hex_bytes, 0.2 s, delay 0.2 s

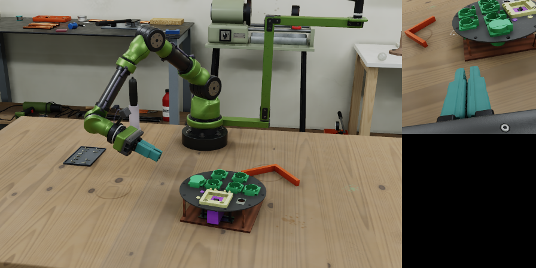R -130 605 1391, 88 37 -29, -31 -1 -95, 6. Camera 1466, 0 36 93, 100 -1 0

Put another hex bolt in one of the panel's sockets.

8B97CF9FA7FB9C97FAF68
